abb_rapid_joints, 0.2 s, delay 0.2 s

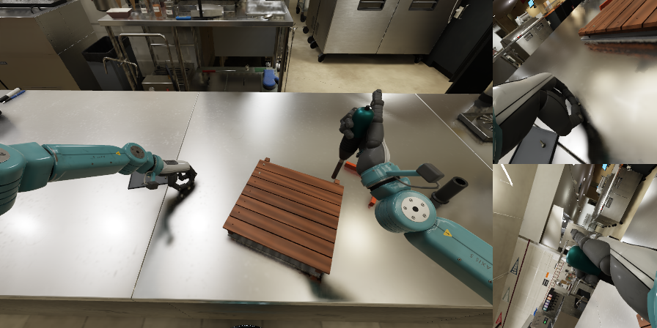R joints 17 50 -31 126 -61 -28 -152, 513 -181 350, 49 78 40, 86 -51 -4, 0, tips 66 97 78, 20 30 82, 5 25 67. L joints 85 32 -125 59 -25 23 124, 580 207 -5, -11 -12 -99, -74 67 0, 0, tips 18 -41 104, 19 -54 106, 7 -45 63. Torso joints 297. Base. Head 0 48. Camera 151 0 591, 67 0 -74, 0 -100 0
T_ROB_R: MoveAbsJ [17.0,49.9,-31.3,125.8,-60.6,-28.0,-151.6], vmax, fine, tool0;
T_ROB_R: g_MoveTo 0.0;
T_ROB_R: Set_thumb [65.7,96.6,77.8];
T_ROB_R: Set_index [19.7,29.6,82.1];
T_ROB_R: Set_middle [4.6,25.0,66.5];
T_ROB_L: MoveAbsJ [85.3,31.5,-125.2,58.7,-25.5,22.8,123.8], vmax, fine, tool0;
T_ROB_L: g_MoveTo 0.0;
T_ROB_L: Set_thumb [18.0,-40.6,104.4];
T_ROB_L: Set_index [19.3,-53.6,106.3];
T_ROB_L: Set_middle [6.6,-45.1,62.6];
Set_torso [297.2];
Set_base [0.0,0.0,0.0];
Set_head [-0.1,48.1];

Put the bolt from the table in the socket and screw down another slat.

T_ROB_R: MoveAbsJ [18.0,50.3,-32.2,126.2,-58.6,-28.3,-152.7], vmax, fine, tool0;
T_ROB_R: Set_thumb [64.6,96.0,79.5];
T_ROB_R: Set_index [20.7,29.6,70.1];
T_ROB_R: Set_middle [5.5,29.1,60.1];
T_ROB_L: MoveAbsJ [89.9,33.7,-126.6,63.9,-24.9,23.4,126.9], vmax, fine, tool0;
T_ROB_L: g_MoveTo 0.4;
T_ROB_L: Set_thumb [19.0,-46.5,102.6];
T_ROB_L: Set_index [20.3,-47.6,103.3];
T_ROB_L: Set_middle [6.6,-45.1,62.5];
Set_base [0.0,0.2,0.0];
